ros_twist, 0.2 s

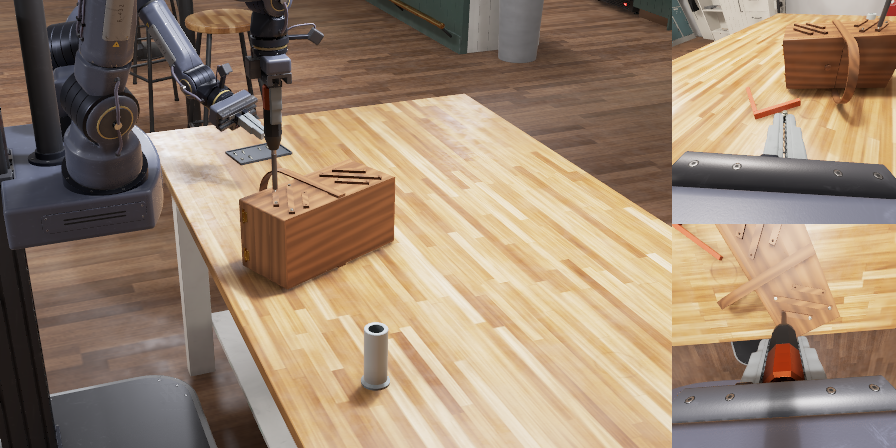R 375 -209 1076, 0 -1 -100, 0 -100 1, 32. L 443 144 908, 46 -81 -36, -88 -44 -15, 2. Base. Camera -82 -1859 1673, 30 85 -44, 94 -34 -1

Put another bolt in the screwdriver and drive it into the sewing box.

right_twist: {linear: {x: 0.002, y: 0.001, z: -0.006}, angular: {x: 0.00, y: 0.00, z: 0.00}}
right_gripper: {position: 0.001}
left_twist: {linear: {x: -0.025, y: -0.169, z: 0.084}, angular: {x: -0.92, y: 0.21, z: 0.17}}
left_gripper: {position: 0.000}
cmd_vel: {linear: {x: 0.000, y: 0.000}, angular: {z: 0.00}}
